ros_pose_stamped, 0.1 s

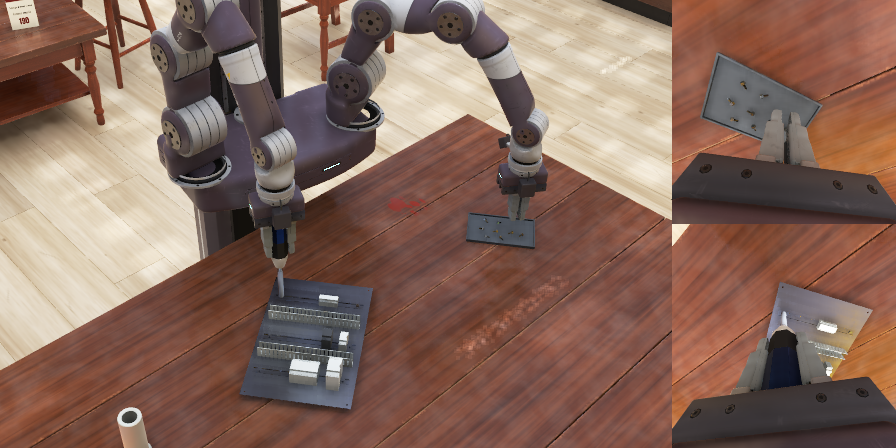R 304 -142 145, 2 0 -100, 26 97 0, 33. L 377 408 46, 0 2 -100, 43 90 2, 9. Base. Camera 1397 -709 1218, -65 41 -64, 53 85 1
right_pose: {position: {x: 0.3038, y: -0.1420, z: 0.1455}, orientation: {x: 0.131, y: 0.991, z: -0.001, w: 0.009}}
right_gripper: {position: 0.0325}
left_pose: {position: {x: 0.3772, y: 0.4082, z: 0.0456}, orientation: {x: -0.220, y: -0.975, z: -0.012, w: 0.003}}
left_gripper: {position: 0.0089}
base: {forward: 0.0000, left: 0.0000, turn_left: 0.000}

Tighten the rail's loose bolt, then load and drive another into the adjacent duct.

right_pose: {position: {x: 0.3024, y: -0.1415, z: 0.1447}, orientation: {x: 0.131, y: 0.991, z: 0.002, w: 0.001}}
right_gripper: {position: 0.0004}
left_pose: {position: {x: 0.3748, y: 0.4084, z: 0.0466}, orientation: {x: -0.139, y: -0.990, z: -0.021, w: 0.001}}
left_gripper: {position: 0.0094}
base: {forward: 0.0000, left: 0.0001, turn_left: 0.000}
